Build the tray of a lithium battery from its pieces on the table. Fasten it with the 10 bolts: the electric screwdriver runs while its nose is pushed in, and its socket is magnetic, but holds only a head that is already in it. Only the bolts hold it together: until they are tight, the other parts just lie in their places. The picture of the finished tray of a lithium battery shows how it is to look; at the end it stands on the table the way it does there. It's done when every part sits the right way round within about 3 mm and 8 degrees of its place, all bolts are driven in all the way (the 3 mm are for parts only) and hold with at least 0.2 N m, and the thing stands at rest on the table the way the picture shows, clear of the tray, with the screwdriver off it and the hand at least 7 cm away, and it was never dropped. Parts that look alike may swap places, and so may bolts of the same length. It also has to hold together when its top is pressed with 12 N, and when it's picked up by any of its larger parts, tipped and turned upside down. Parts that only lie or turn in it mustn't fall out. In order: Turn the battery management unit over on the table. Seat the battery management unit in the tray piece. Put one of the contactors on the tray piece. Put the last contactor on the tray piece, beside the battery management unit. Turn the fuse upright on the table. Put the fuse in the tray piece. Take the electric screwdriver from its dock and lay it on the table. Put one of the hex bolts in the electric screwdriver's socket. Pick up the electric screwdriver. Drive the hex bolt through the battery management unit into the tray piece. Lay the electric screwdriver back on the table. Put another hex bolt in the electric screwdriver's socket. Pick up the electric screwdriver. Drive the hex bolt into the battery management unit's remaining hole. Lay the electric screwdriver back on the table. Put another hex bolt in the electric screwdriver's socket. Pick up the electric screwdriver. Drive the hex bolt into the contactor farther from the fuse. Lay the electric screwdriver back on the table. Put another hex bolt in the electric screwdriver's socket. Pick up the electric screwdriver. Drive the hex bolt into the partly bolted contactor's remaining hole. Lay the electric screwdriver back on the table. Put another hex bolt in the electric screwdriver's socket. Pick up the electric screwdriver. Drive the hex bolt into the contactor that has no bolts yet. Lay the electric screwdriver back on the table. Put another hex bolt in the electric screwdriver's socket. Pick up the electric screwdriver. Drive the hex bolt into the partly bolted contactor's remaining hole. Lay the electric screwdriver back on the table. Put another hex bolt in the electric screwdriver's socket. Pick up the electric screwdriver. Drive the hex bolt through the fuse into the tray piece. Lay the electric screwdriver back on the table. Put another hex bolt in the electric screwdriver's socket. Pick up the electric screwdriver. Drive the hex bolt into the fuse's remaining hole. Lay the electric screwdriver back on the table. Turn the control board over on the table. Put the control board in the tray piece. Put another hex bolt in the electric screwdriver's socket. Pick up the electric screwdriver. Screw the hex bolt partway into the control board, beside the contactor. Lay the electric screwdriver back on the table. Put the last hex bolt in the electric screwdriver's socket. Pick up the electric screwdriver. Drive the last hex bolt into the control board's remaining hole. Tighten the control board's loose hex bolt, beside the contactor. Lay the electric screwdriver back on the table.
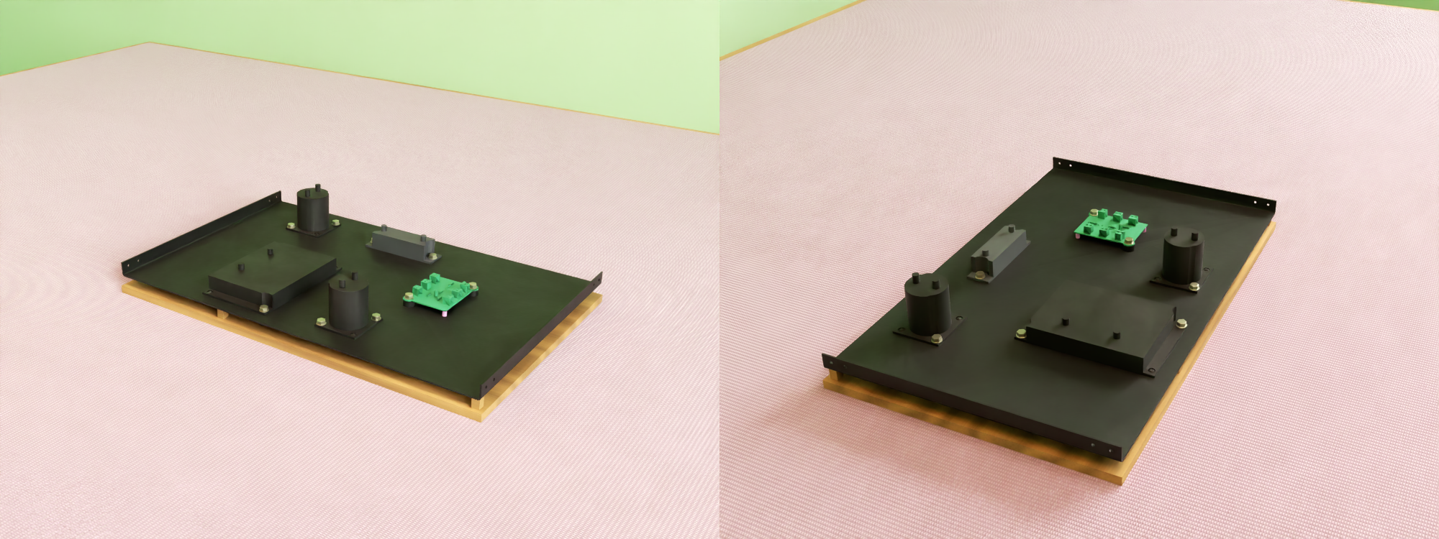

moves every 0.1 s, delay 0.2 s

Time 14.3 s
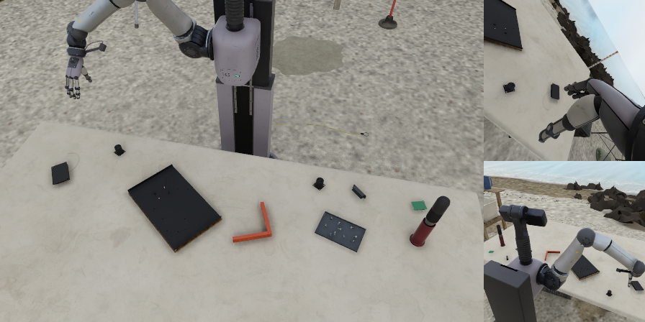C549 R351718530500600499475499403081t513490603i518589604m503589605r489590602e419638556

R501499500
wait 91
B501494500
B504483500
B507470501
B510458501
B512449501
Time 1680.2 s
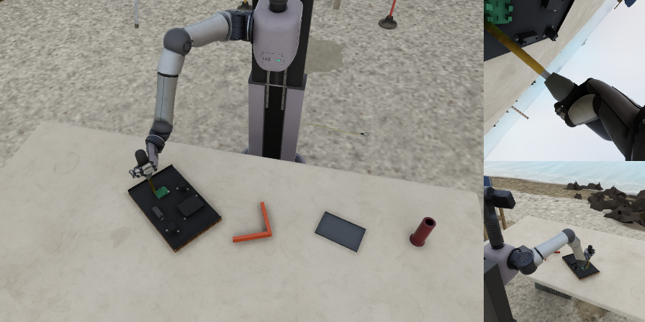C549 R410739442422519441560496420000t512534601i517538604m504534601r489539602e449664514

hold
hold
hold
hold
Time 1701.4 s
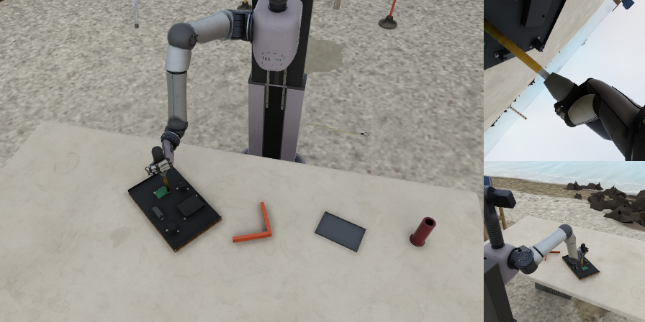C549 R423737443422518441560497420000t513534601i517538604m504534601r489539602e454658512

R501500501
R501500501
hold
hold
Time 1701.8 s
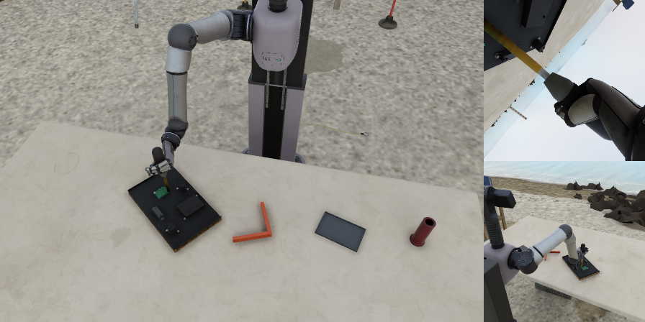C549 R423737443422518440560497420000t513534601i517538604m504534601r489539602e454659512

hold
hold
R501498501
hold
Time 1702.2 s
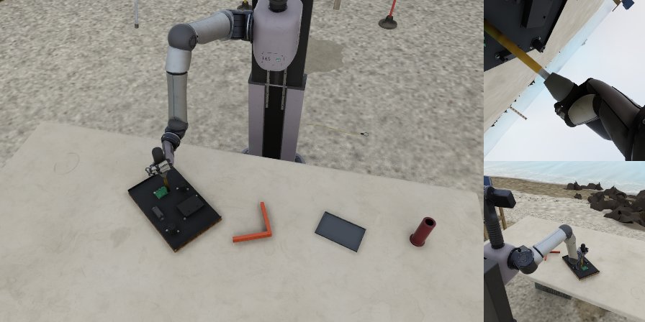C549 R423737443422519441560497420000t513534601i517538604m504534601r489539602e454659512

hold
hold
hold
hold
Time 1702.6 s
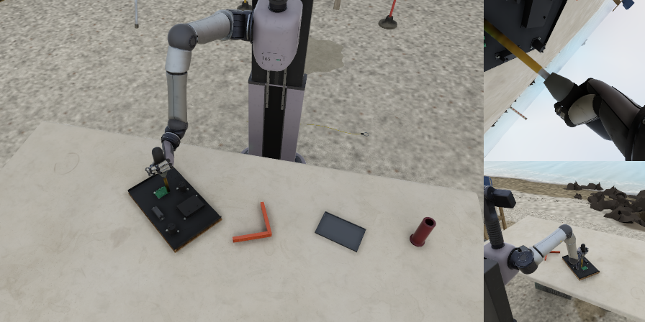C549 R423737443422519441560497420000t513534601i517538604m504534601r489539602e454659512

hold
hold
hold
hold
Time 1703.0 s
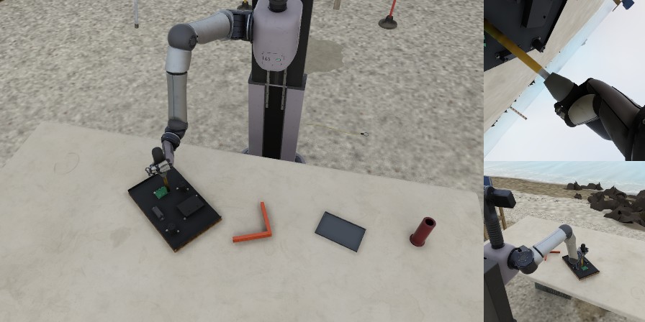C549 R423737443422519441560497420000t513534601i517538604m504534601r489539602e454659512

hold
hold
hold
hold
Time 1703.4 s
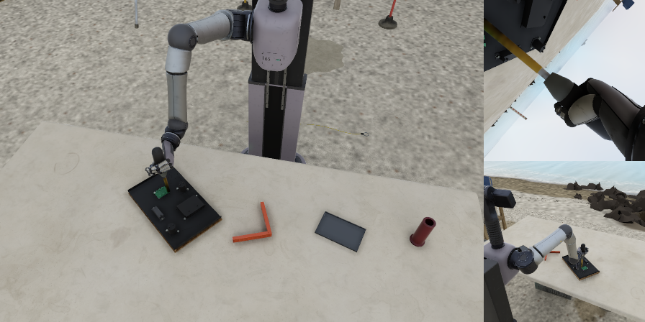C549 R423737443422518441560497420000t513534601i517538604m504534601r489539602e454659512

hold
hold
hold
hold
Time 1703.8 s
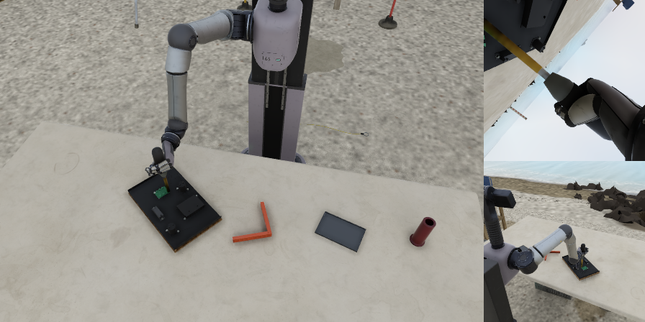C549 R423737443422518441560497420000t513534601i517538604m504534601r489539602e454659512

hold
R502499501
R501501501
R502502501
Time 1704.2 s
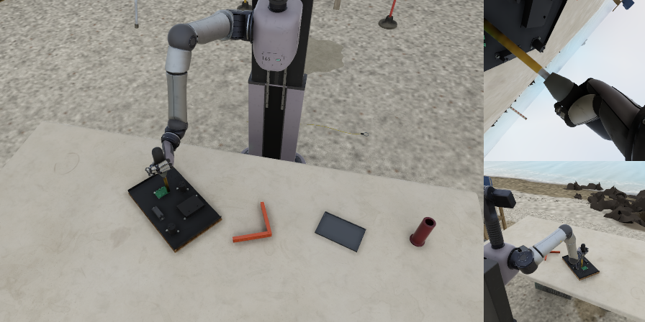C549 R423737443422518441560497420000t513534601i517538604m504534601r489539602e454659512

R502504501
hold
R501504501
hold
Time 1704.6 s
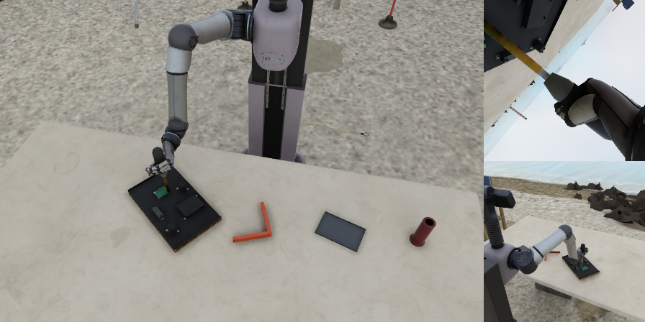C549 R424738443422519441560496420000t512534601i517538604m504534601r489539602e454659512

Rt504518493r500499499
Rr502494497
hold
Rr501496498
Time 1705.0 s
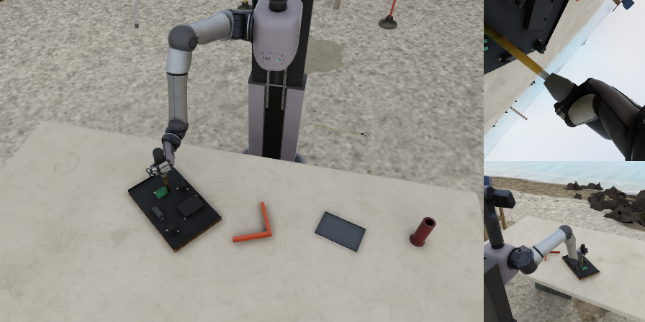C549 R423738443422519441560496420000t512534601i517538604m504534601r489538602e454660512

Rr499500500
Rr499502501
hold
hold
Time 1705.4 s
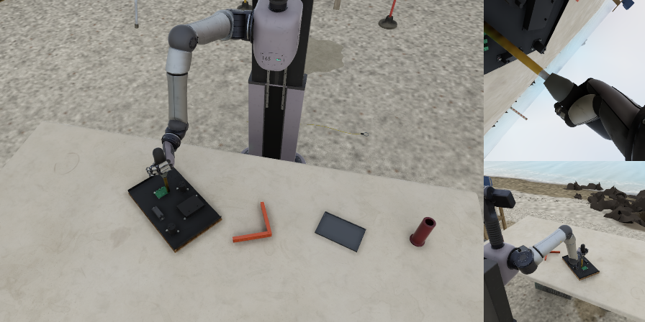C549 R423738443422519441560497420000t512534601i517538604m504534601r490534600e454660512

Rr501499500
hold
hold
Rr500499499
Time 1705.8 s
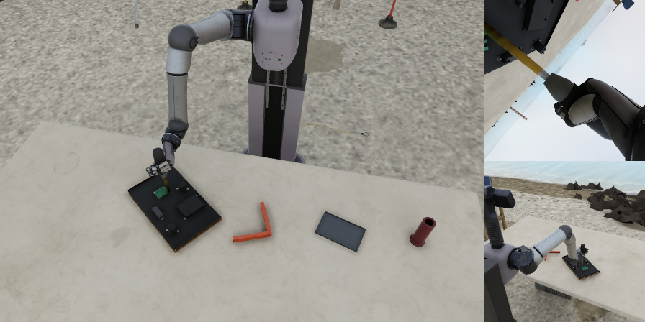C549 R423738443422519441560497420000t512534601i517538604m504534601r490536601e454660512

R502501501
hold
R502501502r500501500
R502501502
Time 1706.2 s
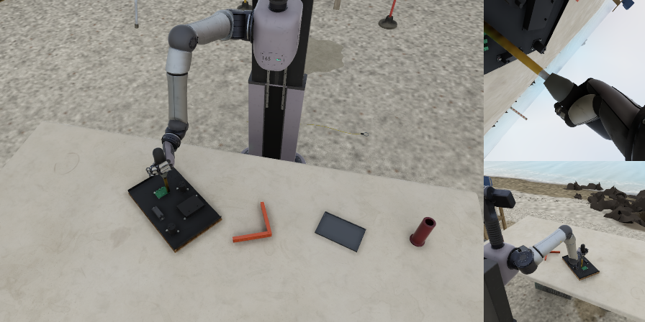C549 R424738443422519441560497420000t512534601i517538604m504534601r490535600e454660512

hold
Rt505518493
hold
hold
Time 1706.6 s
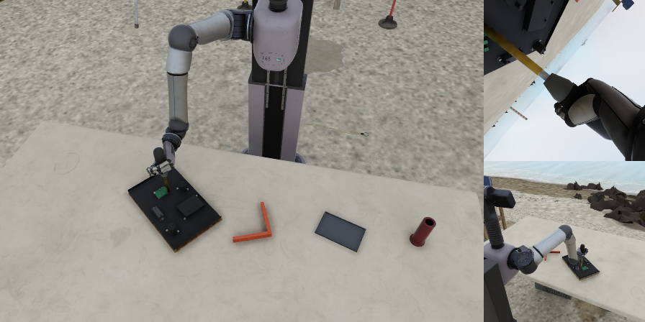C549 R424738443422519441560496420000t512534601i517538604m504534601r490536600e454660512

Rr500501500
hold
hold
Rr500499499
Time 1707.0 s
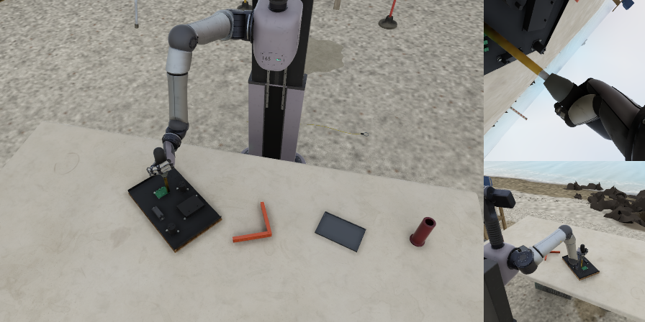C549 R424738443422519441560496420000t512534601i517538604m504534601r491536600e454660512

hold
hold
hold
hold
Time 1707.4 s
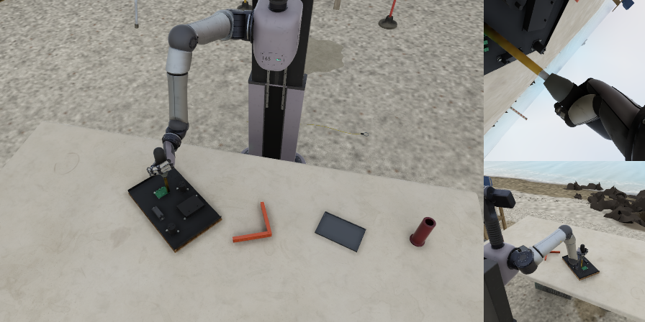C549 R424738443422519441560496420000t512534601i517538604m504534601r490536600e454660512

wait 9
R501502501
hold
hold
R501502501
hold
